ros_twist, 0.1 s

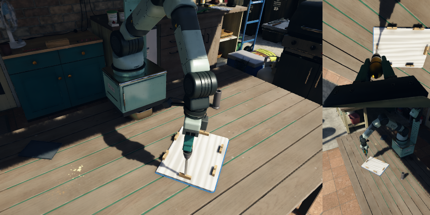R 512 -82 181, -6 -5 -100, -69 72 1, 32. Camera 930 -479 697, -69 47 -55, 56 83 1

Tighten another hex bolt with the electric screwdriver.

twist: {linear: {x: 0.000, y: 0.000, z: 0.000}, angular: {x: 0.00, y: 0.00, z: 0.00}}
gripper: {position: 0.001}
